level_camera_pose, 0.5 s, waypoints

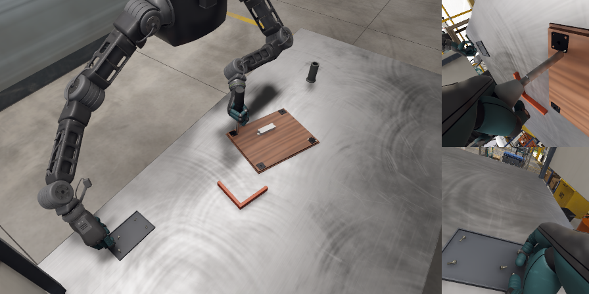R -355 942 418, 21 96 16, 60 0 -80, 6, tips 17 32 106, 18 63 108, 6 43 74, -10 40 66. L 110 828 825, 66 25 -71, 75 -33 58, 0, tips 37 -65 102, 20 -35 72, 6 -34 71, -9 -30 67. Base. Camera 962, 0 76 65, 100 0 0
R411736355521596516560500420006t500500500i500500500m500500500r500500500 L527707456566525429575467558000t500500500i500500500m500500500r500500500 B500500500

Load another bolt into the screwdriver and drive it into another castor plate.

R411735355521596516560501420006t500501500r500501499 Lt498494496i502492483m500491482r500488481
